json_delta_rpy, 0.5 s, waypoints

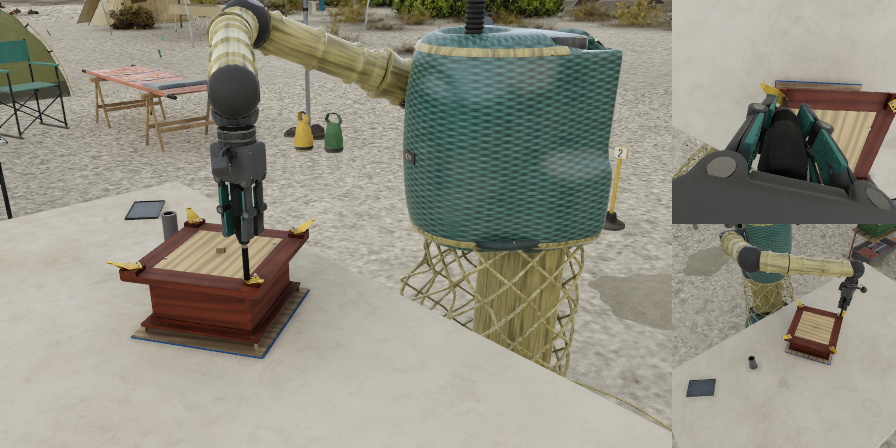R 651 314 259, 0 1 -100, 68 -73 0, 29. Base. Camera 788 1321 661, -27 -89 -37, -96 30 -1

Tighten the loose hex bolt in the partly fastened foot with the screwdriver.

{"arm": {"position": {"x": -0.1, "y": 0.0, "z": -5.8}, "rotation": {"roll": -0.3, "pitch": 0.4, "yaw": -0.3}, "grip": 0.00}}
